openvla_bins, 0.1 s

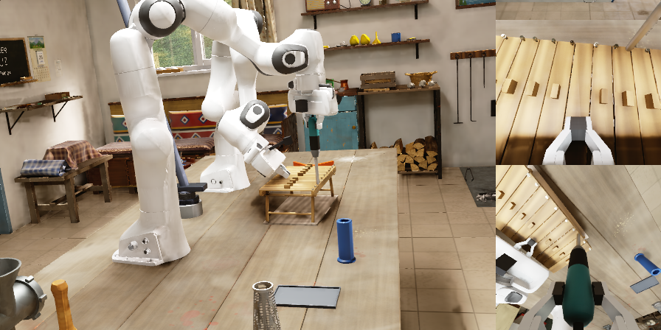R 202 -124 1742, 9 97 21, 52 14 -85, 31. L 127 30 1889, 76 64 -5, -25 23 -94, 0. Camera 579, -9 -97 -22

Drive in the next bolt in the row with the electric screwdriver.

128 125 127 128 128 128 0 128 128 128 128 128 128 2
